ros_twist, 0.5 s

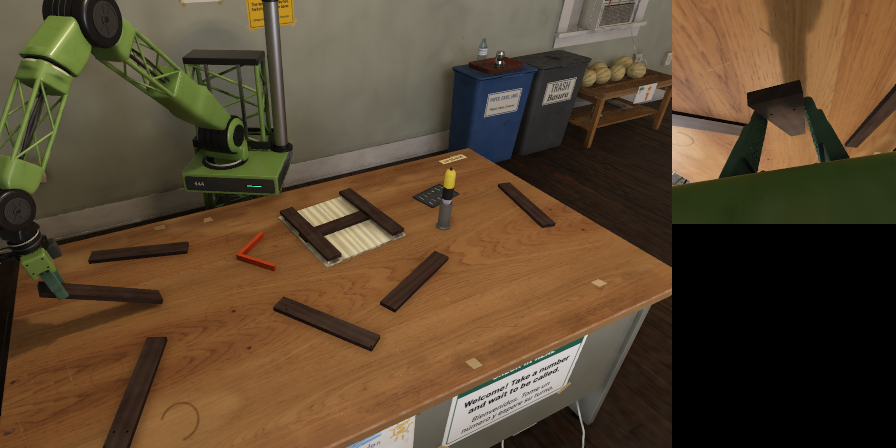R 870 -145 137, -10 11 -99, -77 -63 0, 47. Base. Camera 1632 581 876, -83 -8 -56, -10 100 -1

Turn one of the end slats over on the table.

twist: {linear: {x: 0.011, y: -0.017, z: -0.183}, angular: {x: 0.58, y: 0.46, z: 0.00}}
gripper: {position: 0.038}
cmd_vel: {linear: {x: 0.000, y: 0.000}, angular: {z: 0.000}}
